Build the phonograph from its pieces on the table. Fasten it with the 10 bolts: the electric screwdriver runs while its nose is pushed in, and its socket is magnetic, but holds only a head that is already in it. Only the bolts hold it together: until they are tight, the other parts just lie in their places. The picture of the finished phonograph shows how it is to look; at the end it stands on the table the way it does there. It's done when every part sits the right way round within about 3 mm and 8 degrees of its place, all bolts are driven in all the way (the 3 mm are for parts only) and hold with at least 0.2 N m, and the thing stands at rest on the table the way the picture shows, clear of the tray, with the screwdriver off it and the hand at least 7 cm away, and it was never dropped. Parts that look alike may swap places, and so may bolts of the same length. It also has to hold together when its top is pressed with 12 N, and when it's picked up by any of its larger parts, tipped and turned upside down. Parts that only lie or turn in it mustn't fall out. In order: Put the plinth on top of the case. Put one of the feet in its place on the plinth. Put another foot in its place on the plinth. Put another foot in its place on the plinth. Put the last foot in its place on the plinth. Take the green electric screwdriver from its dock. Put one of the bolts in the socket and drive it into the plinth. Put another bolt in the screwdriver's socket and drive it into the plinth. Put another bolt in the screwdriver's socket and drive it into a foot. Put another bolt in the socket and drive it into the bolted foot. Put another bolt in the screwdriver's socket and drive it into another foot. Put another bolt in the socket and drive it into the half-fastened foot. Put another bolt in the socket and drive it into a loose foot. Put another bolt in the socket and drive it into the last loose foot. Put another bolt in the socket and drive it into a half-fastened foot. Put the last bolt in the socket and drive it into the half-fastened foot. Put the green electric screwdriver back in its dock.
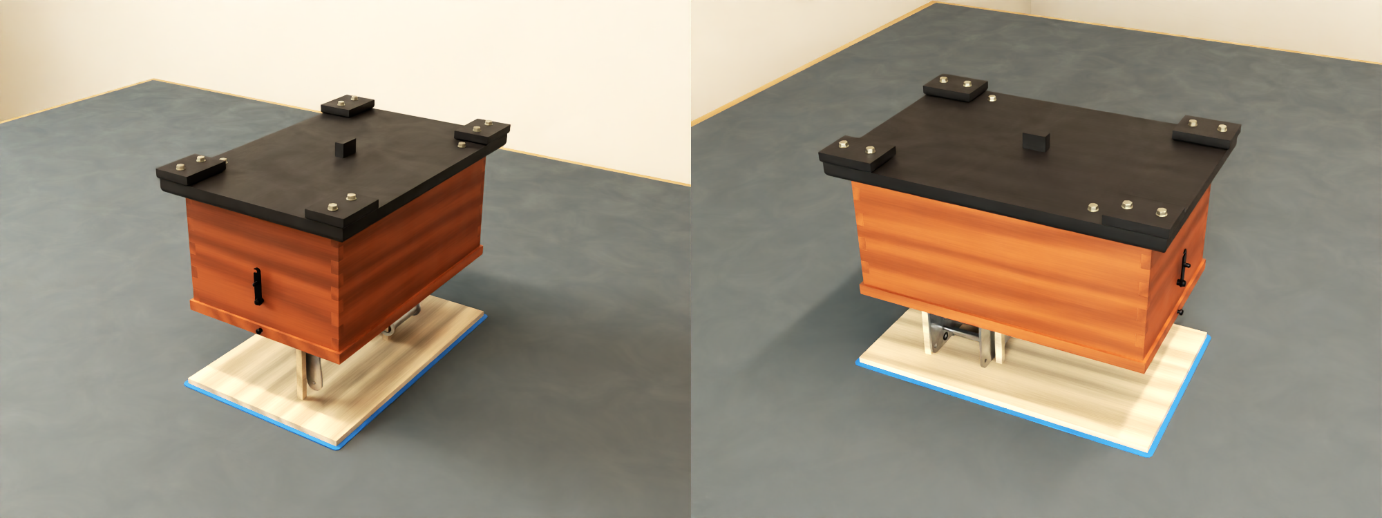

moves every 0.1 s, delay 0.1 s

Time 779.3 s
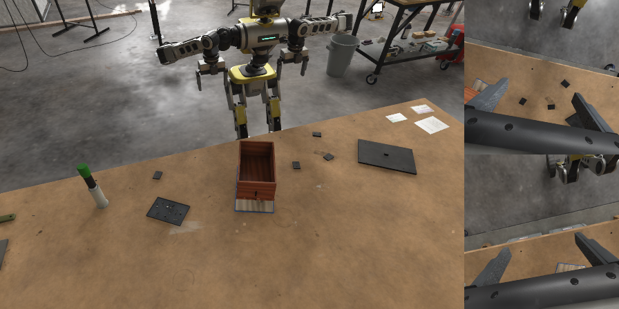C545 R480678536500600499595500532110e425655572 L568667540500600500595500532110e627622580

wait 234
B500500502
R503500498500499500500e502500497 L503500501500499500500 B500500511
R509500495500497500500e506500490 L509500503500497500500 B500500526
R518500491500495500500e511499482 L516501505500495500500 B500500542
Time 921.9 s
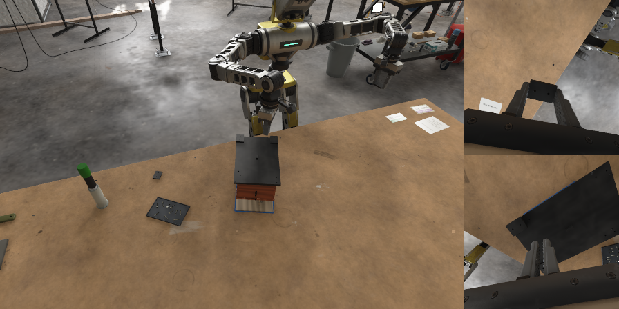C545 R533679456500600500462500408007e489641511 L678683547500600500444500583042e694636617

R485500504500503500500 L493499489500503499500 B500500472
R484500504500503500500 L493499489500503500500e498491489 B500500465
R484500504500503500500 L493500489500503500500 B500500459
R485501505501503500500 L492500489499503500500 B500500454
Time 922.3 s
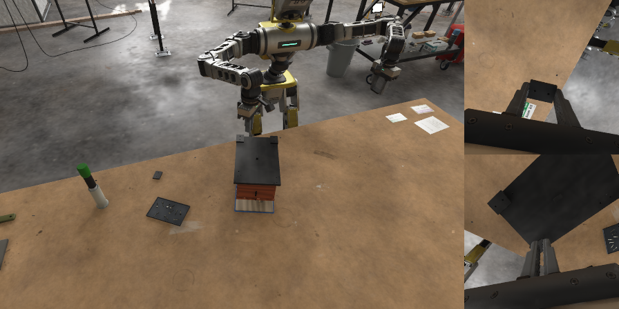C545 R514679461500600499451499413007e476641521 L669683533500600501455499589042e694633601

R487500505501502500500 L492500490499503500500 B500500448
R487500506500502500500 L492500491500503500500 B500500443
R488500506500503500500 L492500493500502500500 B500500438
R489500506 L492500494500502500500 B500500434
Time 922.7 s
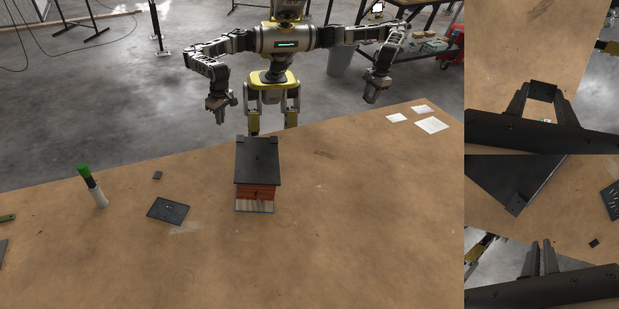C545 R486679474500600500435500424007e459641539 L652683514500600500474500597042e688630576

R490500507500502500500 L493500494500502500500 B500500430
R491500507500502500500 L493500494499502500500 B500500426
R493500506500502500500 L493499496499502500500 B500500423
R494500505 L494500497 B500500421
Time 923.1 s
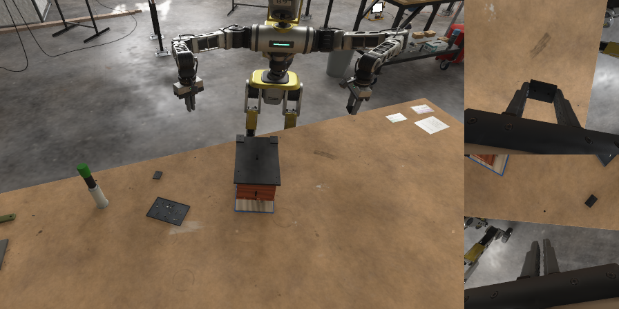C545 R455679497500600500418500442007e444642567 L625683495500600500498500600042e676629547

R496500505500501500500 L495500498500501500500 B500500419
R497500505500501500500 L496500499 B500500418
R498500504500501500500 L497500499500501500500 B500500417
R498500502 L498500499 B500500417
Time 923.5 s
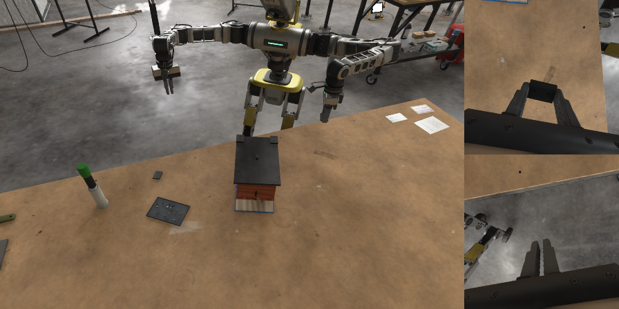C545 R429679530500600500406500466007e436642600 L593683483500600500524500597042e655629520

R499500501 L498500500 B500500417
B500500417
L501500500 B500500418
R501499499 L502500500 B500500421
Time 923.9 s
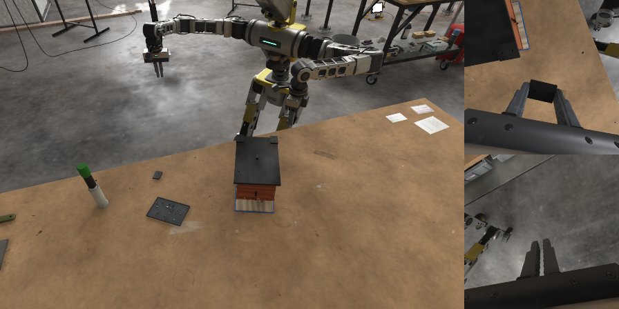C545 R413679568500600500400500492007e438642634 L559683480500600500549500587042e628628500

R501499496 L504500500 B500500424
R501500494500499500500 L505500499500499500500 B500500426
R501500493 L505500499 B500500429
R501500493500498500500 L506500499500499500500 B500500433
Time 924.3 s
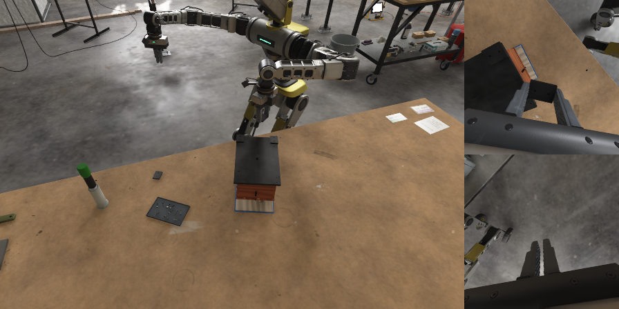C545 R407679603500600500401500515007e447642661 L530683485500600500568500574042e602629488

R500500491 L507500498500498500500 B500500438
R499500490500498500500 L508500497500498500500 B500500443
R499500489500498500500 L509500496500498500500 B500500448
R499500488500498500500 L509500495500498500500 B500500453
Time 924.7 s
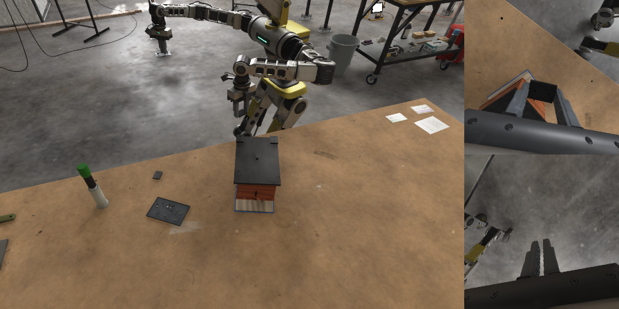C545 R408679630500600500405500531007e458642680 L509683492500600500579500561042e580630483

R499500487500498500500 L510500495500497500500 B500500459
R498500487501497500500 L510500495500497500500 B500500465
R497500486501497500500 L511500494500497500500 B500500471
R497500485500497500500 L511500494500498500500 B500500478
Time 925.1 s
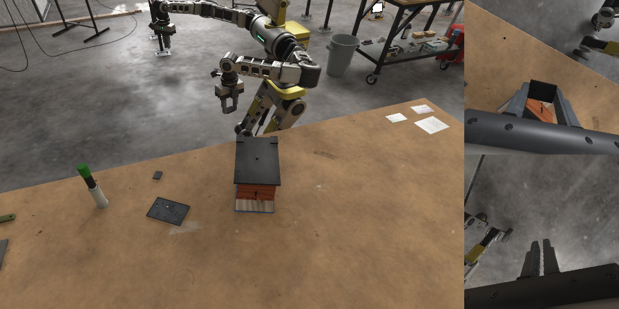C545 R411679645500600500408500540007e465642689 L498683498500600500584500554042e568631481

R497500484500497500500 L511500494500498500500 B500500485
R497500484500497500500 L512500493500497500500 B500500491
R496499484500497500500 L512500493500497500500 B501500497
R497499486 L510500494500497500500 B506500500
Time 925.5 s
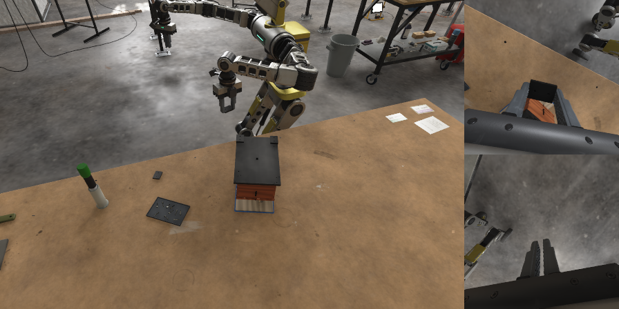C545 R411679646500600500409500540007e467641688 L497683499500600500585500553042e567634480

R498500489500498500500 L507500495 B514500501
R498501493 L504500497 B522500500
B530500500
R499501500 L499500500500499500500 B537500500
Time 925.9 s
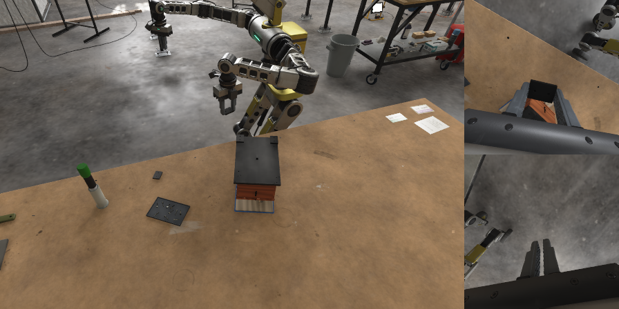C545 R405679639500600500407500537007e460641683 L496683495500600500583500555042e566636478

B544500500
L499501500 B550500500
B555500500
B560500500
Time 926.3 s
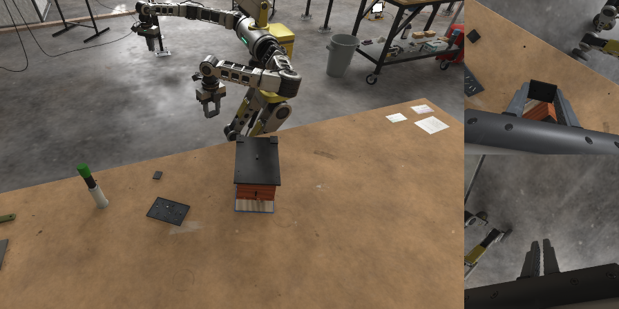C545 R387679633500600500407500538007e442641677 L478682489500600500583500556042e548636472

B564500500
B567500500
B568500500
B569500500
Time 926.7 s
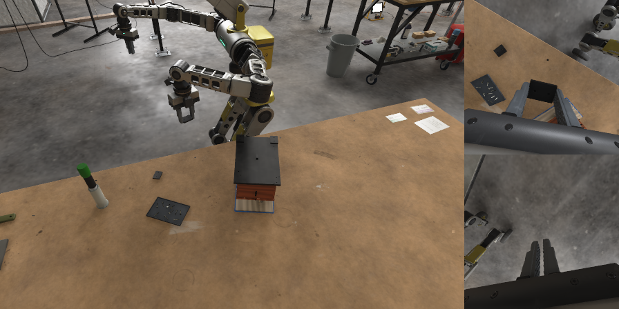C545 R361679625500600500407500538007e416641668 L451683481500600500583500556042e521636464

B570500500
B569500500
B567500500
B565500500
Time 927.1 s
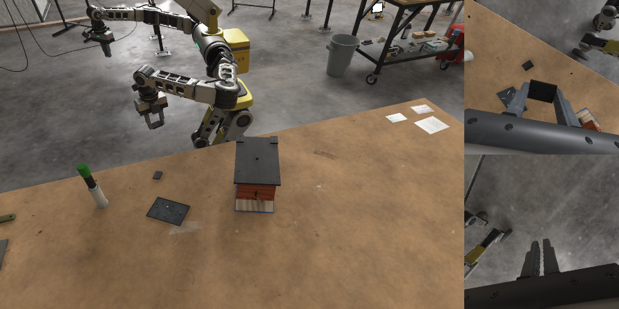C545 R331679615500600500407500538007e386641659 L422683471500600500583500556042e492636454

B562500500
B557500500
B551500500
B545500500
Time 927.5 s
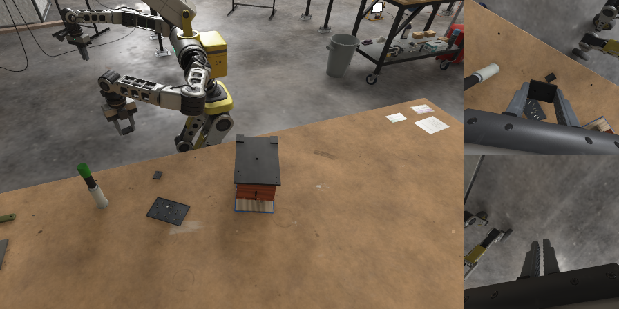C545 R305679607500600500407500538007e360641651 L396683463500600500583500556042e466636446

B539500500
B532500500
B525500500
B517500500
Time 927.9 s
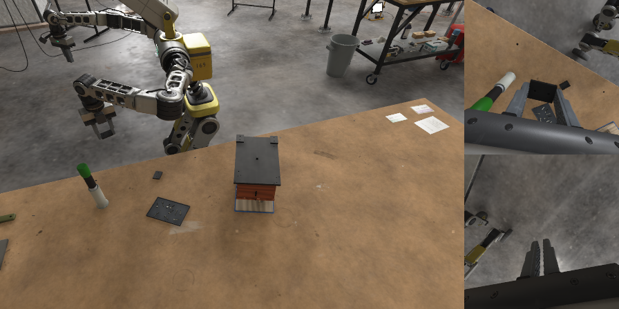C545 R288679602500600500407500538007e343641645 L379683457500600500583500556042e449636441

B509500500
R501499499 L502500499 B502500503
R500499496 L504500498 B500500510
R499499489500498500500 L509500496500498500500 B500500520
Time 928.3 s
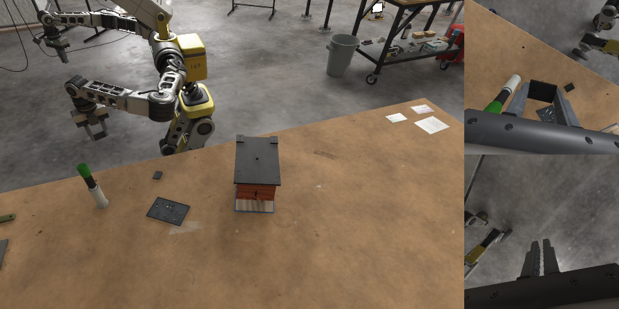C545 R284679600500600500407500537007e339641643 L375683456500600500583500556042e445636439

R497500482500496500500 L513500493500497500500 B500500530
R497500478500496500500 L516500492501496500500 B500500539
R499500477500496501500 L518500492500496500500 B500500548
R499500477500496501500 L517500494500496500500 B501500556
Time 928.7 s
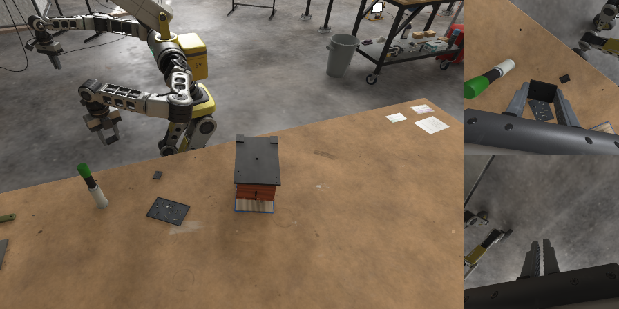C545 R281679580501600500403501525007e332640629 L391683449500600500575500566042e462639441

R500500479500496500500 L517500495500496500500 B501500563
R501500481500496500500 L515500496500496500500 B500500569
R503500484500497500500 L514500498500497499500 B500500573
R503499487500498501500 L511500499500498499500 B500500576
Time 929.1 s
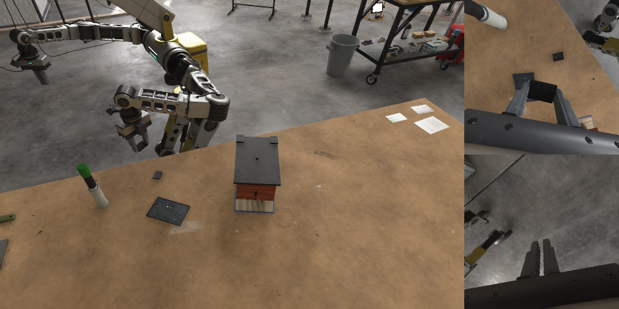C545 R284679541501600500400501500007e323640599 L422683440500600500556500583042e492643450

R502500490500498501500 L508500500500498500500 B500500578
R502500494 L506500500 B500500579
R502500497 L504499500500499500500 B500500578
R500500500 L500500500 B500500576
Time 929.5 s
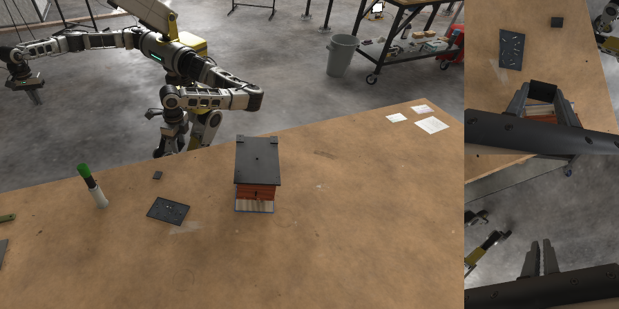C545 R297679501500600500404500474007e321639567 L457683441500600500532500595042e521646469

R498500503 L497500500 B500500572
R496500506500501500500 L494500499500502499500 B500500567
R494500509500502500500 L492500498 B500500560
R492500510500502500500 L489500496500502500500 B500500553
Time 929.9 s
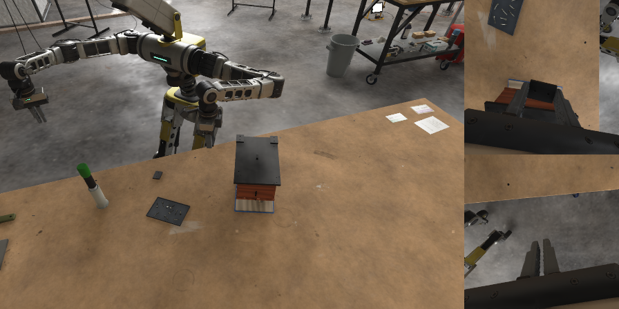C545 R315679472500600500411500454007e324639542 L484683448500600500511500599042e541645489

R490500512500503499500 L488500495500503500500 B500500545
R488501513500504499500 L486500494500504500500 B500500537
R486501515499504500500 L485500493500504500500 B500500527
R484500516499504500500 L483499492500504500500 B500500517
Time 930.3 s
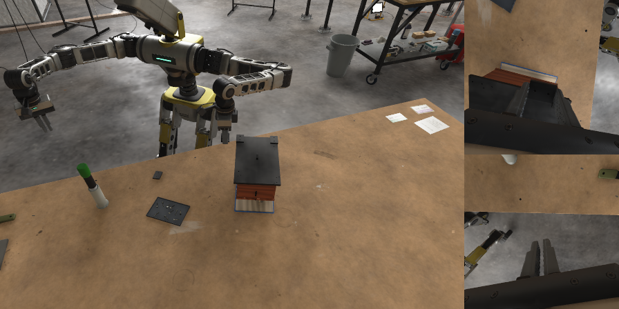C545 R326679460500600500416500445007e325640531 L496683453500600500501500600042e549642500

R483500517500504500500 L482499491500504500500e490486486
R484500517501504500500 L482500492500504500500
R487500514500503500500 L486500493499503501500
R493500508500502500500 L492500496500502501500
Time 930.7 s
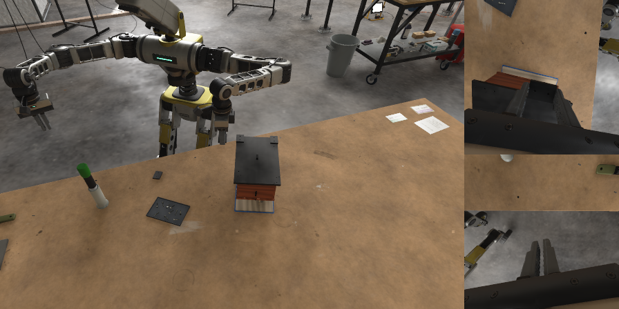C545 R322679464500600500415500448007e320640535 L491683451500600500504500600042e547636497

R498499503 L497500499500501500500
hold
R499500501 L499500500
hold
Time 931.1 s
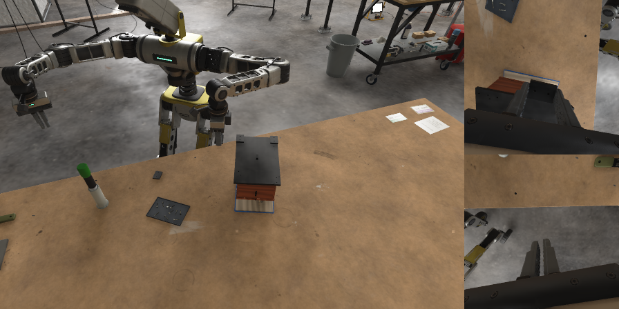C545 R320679466500600500414500449007e319641537 L489683450500600500506500600042e545635496

hold
hold
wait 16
L501500498
L504501492
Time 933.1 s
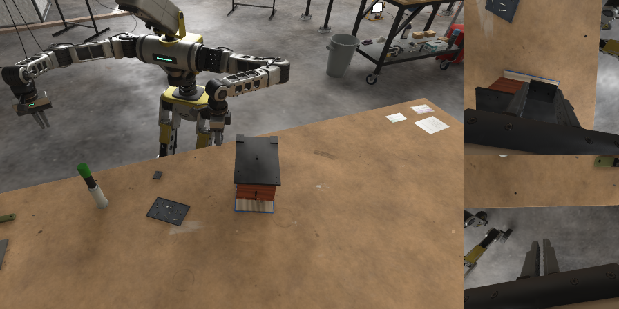C545 R320679467500600500414500449007e318641537 L489683450500600500506500600042e545635495

L508502484
L514503474
L518504467
L520504463
